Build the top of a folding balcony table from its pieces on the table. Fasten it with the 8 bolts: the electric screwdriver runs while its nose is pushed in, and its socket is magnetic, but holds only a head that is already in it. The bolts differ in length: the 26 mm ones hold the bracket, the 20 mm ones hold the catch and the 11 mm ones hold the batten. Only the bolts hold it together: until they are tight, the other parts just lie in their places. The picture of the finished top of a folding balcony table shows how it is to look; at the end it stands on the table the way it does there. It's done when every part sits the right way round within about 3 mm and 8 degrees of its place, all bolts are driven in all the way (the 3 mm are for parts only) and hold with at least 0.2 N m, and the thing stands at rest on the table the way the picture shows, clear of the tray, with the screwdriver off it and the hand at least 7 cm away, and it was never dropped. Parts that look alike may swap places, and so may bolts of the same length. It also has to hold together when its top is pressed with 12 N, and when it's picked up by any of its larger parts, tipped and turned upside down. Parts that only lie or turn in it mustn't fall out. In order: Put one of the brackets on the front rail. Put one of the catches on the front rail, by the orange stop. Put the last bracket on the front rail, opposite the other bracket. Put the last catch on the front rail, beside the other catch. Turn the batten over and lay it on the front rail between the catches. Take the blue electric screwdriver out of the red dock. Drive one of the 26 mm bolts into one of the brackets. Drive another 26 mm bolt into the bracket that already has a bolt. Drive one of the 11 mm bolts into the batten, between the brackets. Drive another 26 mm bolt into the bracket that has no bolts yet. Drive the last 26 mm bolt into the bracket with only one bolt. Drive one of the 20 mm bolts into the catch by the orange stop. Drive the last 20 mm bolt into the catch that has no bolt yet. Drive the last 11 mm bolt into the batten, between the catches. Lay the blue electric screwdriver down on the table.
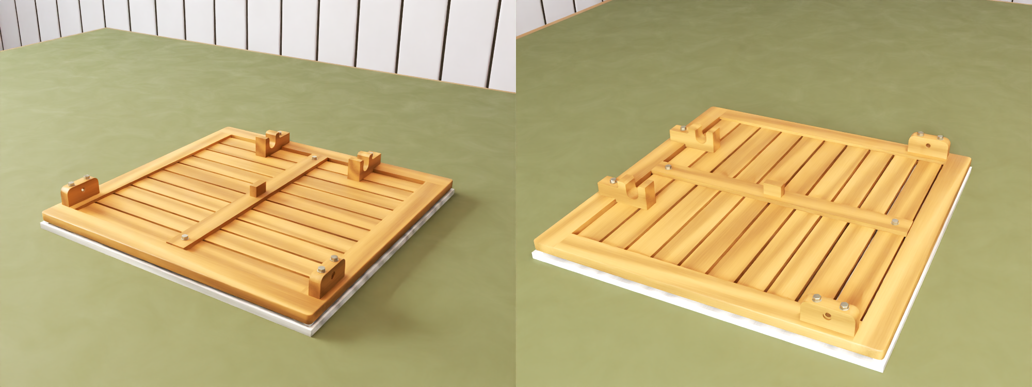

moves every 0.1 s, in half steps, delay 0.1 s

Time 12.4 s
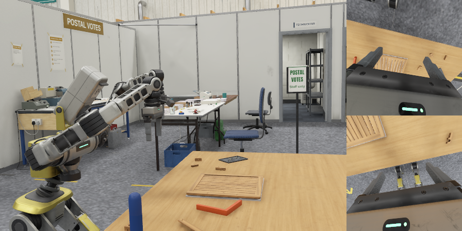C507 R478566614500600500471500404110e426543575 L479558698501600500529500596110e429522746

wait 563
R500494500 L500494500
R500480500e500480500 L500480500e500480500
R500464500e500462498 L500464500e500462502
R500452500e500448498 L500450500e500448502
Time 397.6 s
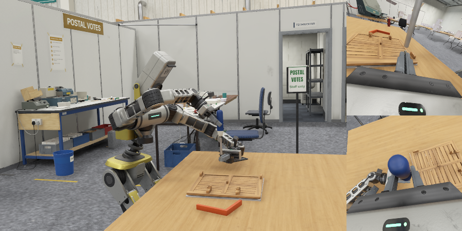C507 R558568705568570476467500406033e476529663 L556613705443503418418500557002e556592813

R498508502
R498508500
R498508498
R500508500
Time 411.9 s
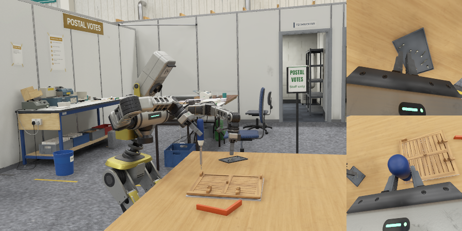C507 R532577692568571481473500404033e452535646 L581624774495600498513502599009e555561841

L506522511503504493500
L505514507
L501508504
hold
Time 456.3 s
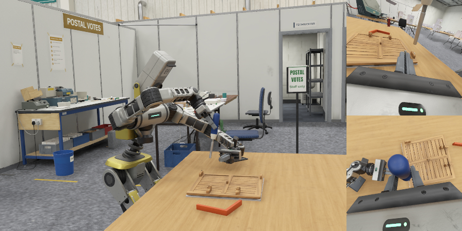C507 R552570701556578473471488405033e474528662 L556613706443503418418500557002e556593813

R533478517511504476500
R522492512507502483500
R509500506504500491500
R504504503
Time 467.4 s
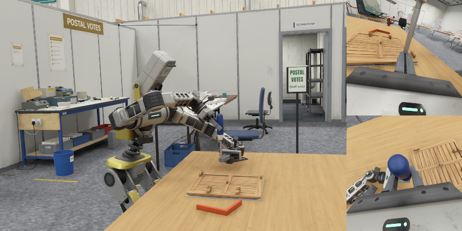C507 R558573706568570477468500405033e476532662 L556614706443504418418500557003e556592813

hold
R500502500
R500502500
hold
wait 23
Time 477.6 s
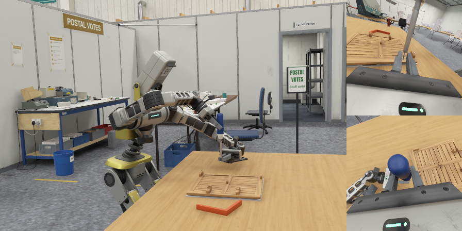C507 R559572705567570477468500405033e476531662 L557613707443504418418500557012e556592814

R476472487502500498500 L517504530502506492500
R457476471 L515504536505510485500
R439486458502498500500 L512502541508514479500
R422496452 L510500545509518473500
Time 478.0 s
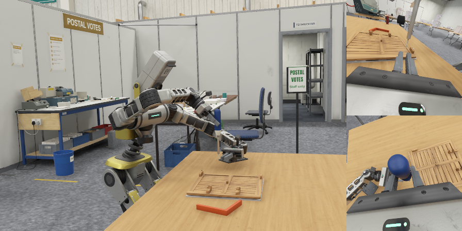C507 R554567702568570478468501405033e471529659 L560614713440508420420504560009e557590816

R413506453 L507500546510520471500
R419520454500502500500e423512458 L508502551512520470500
R435530457498502500500 L508504553512520468500
R456536467498502502500 L512504553510522467500
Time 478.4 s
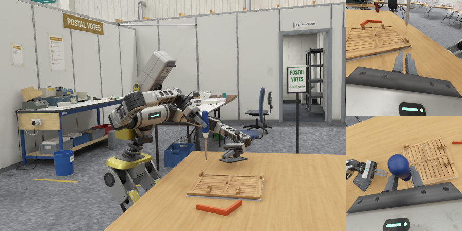C507 R537568692568570479468502405033e455531648 L562614723434527430431514571009e559583819

R472534478 L512504551510522469500
R488526489 L513504549512522470500
R496516497 L513504549512520468500
L513506549510520467500e503466515
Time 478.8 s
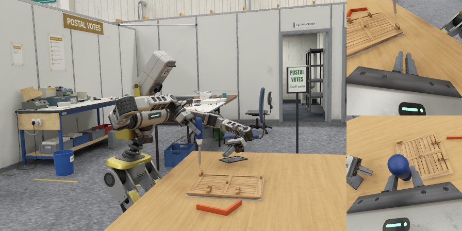C507 R530575687567570477468500405033e448535644 L565615734433548444447523582009e560577823

L515510550510522469500
L515510550512522470500
R500502500 L515510550512520470500
L517508550510520469500
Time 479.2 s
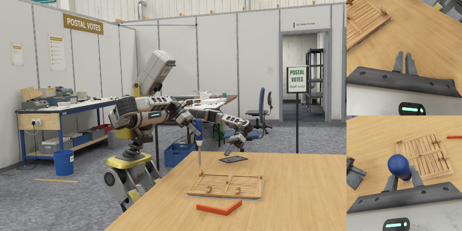C507 R530576687567571477468500405033e448535644 L568617744439567458466526591009e560571826

R500498500 L517508550510522467500
L517508550512522468500
L519506549512520470500
L519508551512520470500
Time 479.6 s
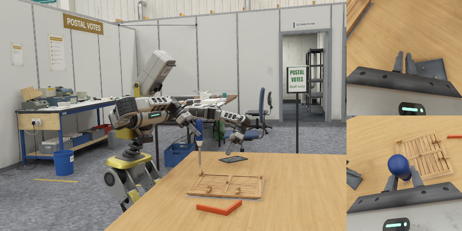C507 R530576687567571477468500405033e448535644 L573618756453585474489523597009e559566832

L519508551510520469500
L519510549510522467500
L517510546512522468500
L517510548512520470500
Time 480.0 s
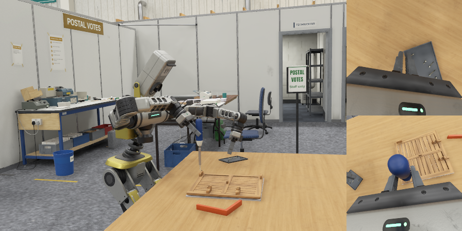C507 R530576687567571477468500405033e448535644 L576620766469594486506517598009e557564836

L519510549510520469500
L519514547510520471500
L516518542509518473500
L512522533508512481500
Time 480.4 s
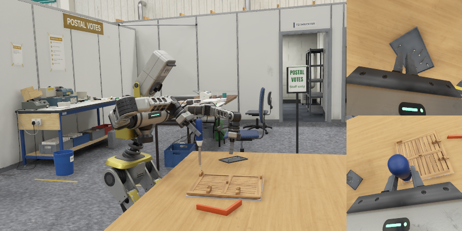C507 R530576687567571477468500405033e448535644 L580622775489599496524506597009e554563842

L508524522505508487500
L504522511
L501516504
L500508500500500500500
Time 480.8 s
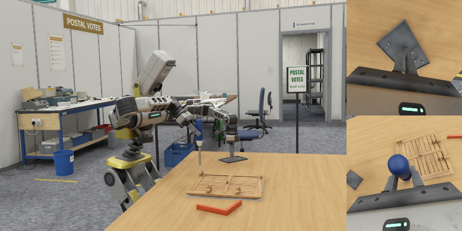C507 R530576687567571477468500405033e448535644 L582627780500600501531500595009e552563845

hold
hold
L500500500
hold
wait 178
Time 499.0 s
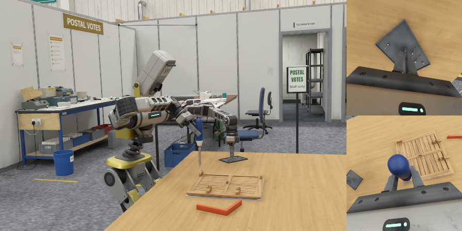C507 R530576687567571477468500405033e448535644 L582628780500600501531500595009e552563845

hold
R500500500 L500502502500502500500
R500502498 L500506502500504500500
R502504498 L498508502500504500500
R500506498 L498510500500504500500
R500506500 L498512500
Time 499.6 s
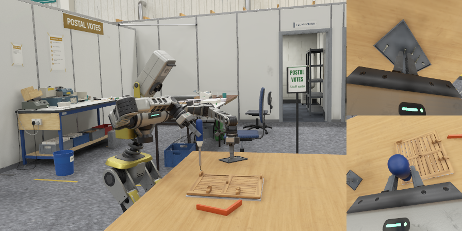C507 R531577687567571477468500405033e448536644 L582629781500600501533499594009e552564845

R500506500 L498512500
R500504502 L498512498
R500504502 L498508498
L500506500
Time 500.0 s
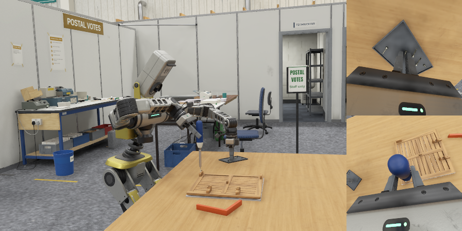C507 R531578687567571477468500405033e448537643 L582632780500600501534500594009e552564845

R500502500
R500502500
R500502500
hold
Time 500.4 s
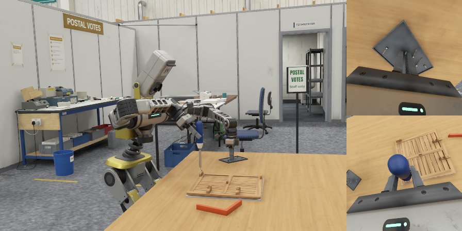C507 R531579687567571477468500405033e449537643 L582632780500600500534500594009e552564845

hold
L500504500500500500497
R500500500
L500504502500500500497
hold
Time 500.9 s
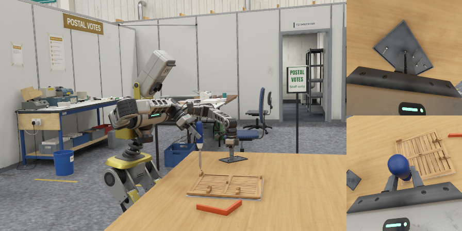C507 R531580687567571477468500405033e449537643 L582632780500600500534500594002e552564845

hold
L500504502500500500508
hold
hold
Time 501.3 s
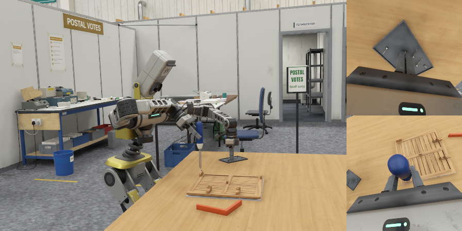C507 R531580687567571477468500405033e449537643 L582632780500600500534500594002e552564845

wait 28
L500502502
R500500502 L500500502
R500502502 L500494502
R500504502 L500486502
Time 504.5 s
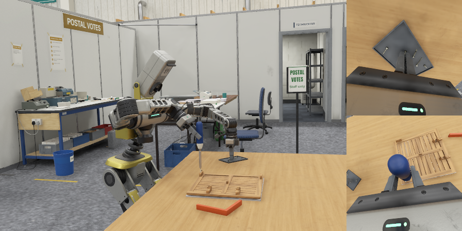C507 R531580687567571477468500405033e449537643 L582632781500600500534500594002e552564845

R500506500 L498478498
R500510500 L496476491499498504500
R500510500 L492478480498494510500
R500508500 L486478469495488517500
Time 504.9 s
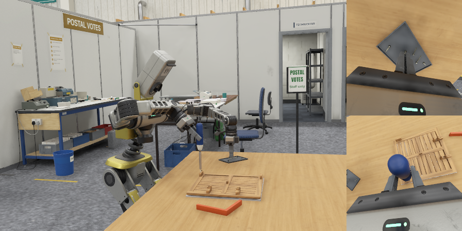C507 R531582687567571477468500405033e449538643 L581627779497600499532502595002e553564844

R500508500 L483478460491484523500e517494477
R498508502e500504500 L481484453490480529500
R498506500 L482488448490478531500e519506465
R498506500 L480488445490478531500
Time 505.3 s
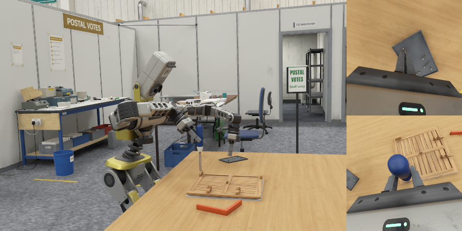C507 R531583687567570477468500405033e449539643 L577623769478597491517513598002e557563838

R498512500 L478490447490478531500
R498510502 L480486445488478530500
R498514502 L482490448490478533500
R500514500 L484490448490478533500
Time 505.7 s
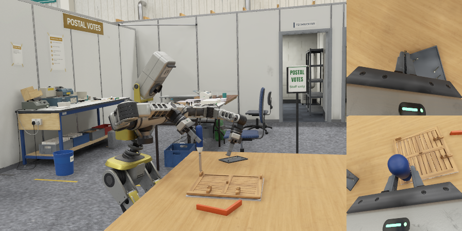C507 R530584687568570477468500405033e449540643 L572621758459589479497522598002e559566832

R502512500 L482490448490478531500
R502512500 L480490445490478531500
L478490445490478531500
L478488445488478530500
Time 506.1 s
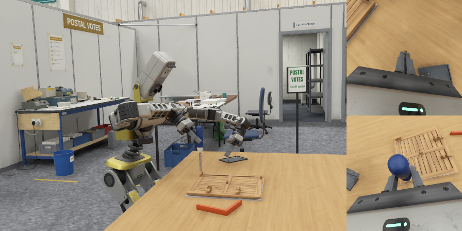C507 R531585687568570477468500405033e450541643 L569619748446577467479525594002e560569828

R498510500 L480490447488478530500
L482492448490478531500
L482492446490478531500
L483490442490478533500
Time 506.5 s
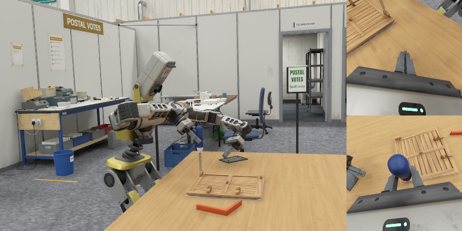C507 R531585687568570477468500405033e449541643 L564617735436559450456525586002e561575823

L483490440490478533500e498520479
L483492440490478531500
L484492444490478531500
L486494446490476531500
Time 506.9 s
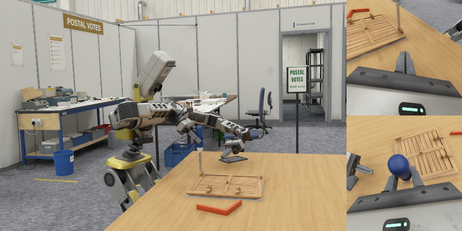C507 R531585687568570477468500405033e449540643 L560615724433542438440519578002e561578819

L486492446490476531500
L484494444490478531500
R498510498 L488494445488480530500
L493496454491482527500
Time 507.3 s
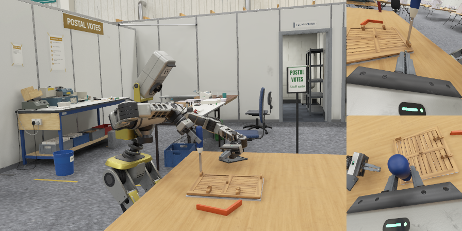C507 R531585687568570477468500405033e449540643 L557613711438519424423507564002e558587815

L495498464494484521500
R500510500 L496498477495488513500
L498500487497494507500
hold
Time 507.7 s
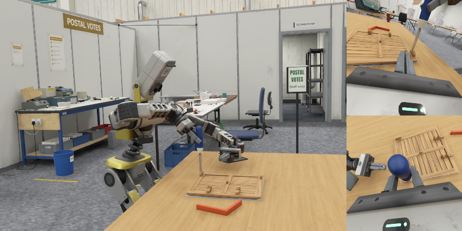C507 R531585687568570477468500405033e449540643 L556613705443509418418500557002e556591814

R498512500
hold
hold
hold
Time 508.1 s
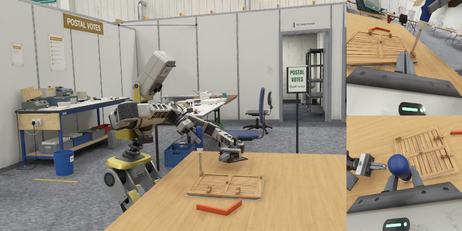C507 R530585687568570477468501405033e449541643 L556613705443509418418500557002e556591813

hold
R498512498
hold
hold
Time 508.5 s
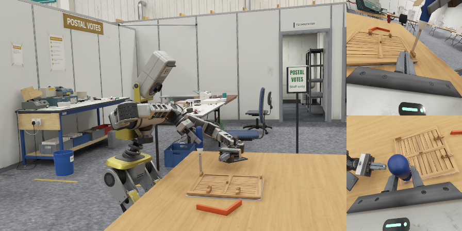C507 R530585687568570477468501405033e449541643 L556613705443509418418500557002e556591813

R498510500
hold
hold
hold
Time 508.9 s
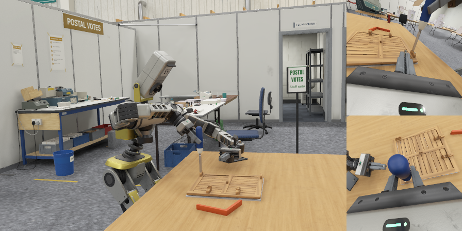C507 R530585687568570477468501405033e449541643 L556613705443509418418500557002e556591813

hold
hold
R500510500
hold
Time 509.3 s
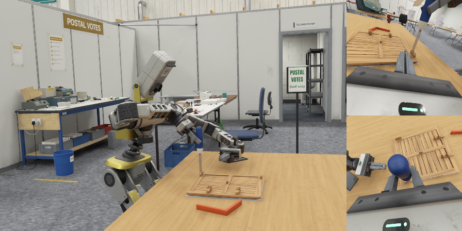C507 R530585687568570477468501405033e449541643 L556613705443509418418500557002e556591813

R500510500
hold
hold
R500512500
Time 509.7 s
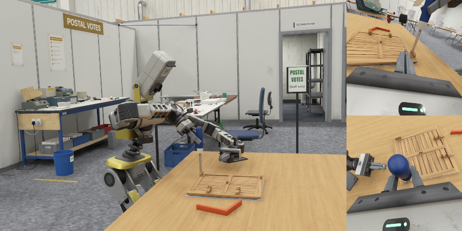C507 R531586687568570477468501405033e449541643 L556613705443509418418500557002e556591813

hold
hold
hold
hold
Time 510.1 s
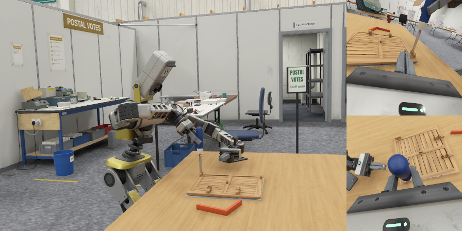C507 R531586687568570477468500405033e450541643 L556613705443509418418500557002e556591813

R498510500
R498510498
hold
R498510500
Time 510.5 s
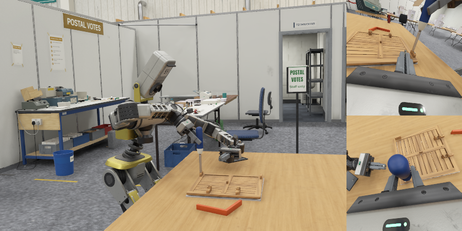C507 R531586687568570477468501405033e449541643 L556613705443509418418500557002e556591813

hold
hold
hold
hold
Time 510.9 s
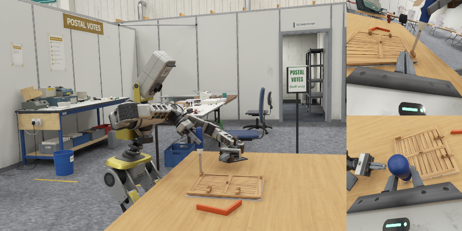C507 R530586687568570477468501405033e449541643 L556613705443509418418500557002e556591813

hold
hold
hold
hold
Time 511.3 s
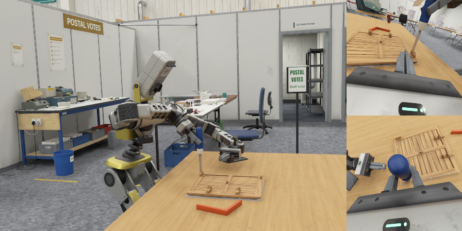C507 R531586687568570478469500405033e449541643 L556613705443509418418500557002e556591813

hold
hold
hold
hold
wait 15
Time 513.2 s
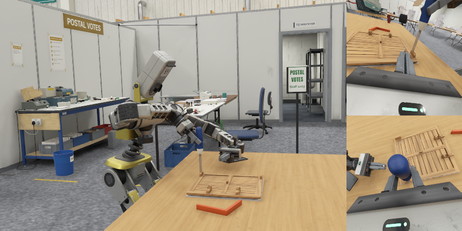C507 R530586687568570477468501405033e449541643 L556613705443509418418500557002e556591813

hold
hold
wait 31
R500508500
R500504500
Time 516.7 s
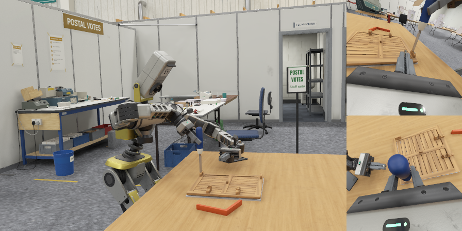C507 R531586687568570477468501405033e449541643 L556613705443509418418500557002e556591813

R502500500500500502500
R503500505495500503500
R506498513489500502500
R508500524481500504500
